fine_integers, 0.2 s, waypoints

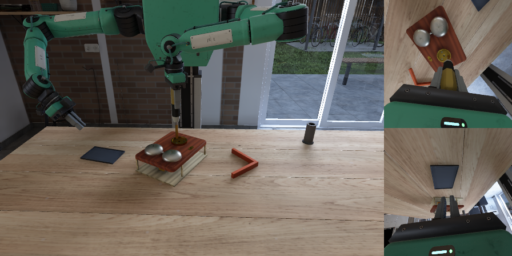R 420 -388 129, 1 65 -76, -100 1 0, 10. L 425 -5 226, -1 1 -100, -93 -37 1, 28. Base. Camera 1284 92 537, -90 -4 -43, -4 100 -1
41980,-38768,12898,-18018,18161,6607,970,42520,-497,22638,-25944,17647,274,2845,0,0,0

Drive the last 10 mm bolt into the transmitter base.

41986,-38771,12890,-18010,18151,6609,985,42548,-412,22465,-25884,17605,213,0,1,20,-1
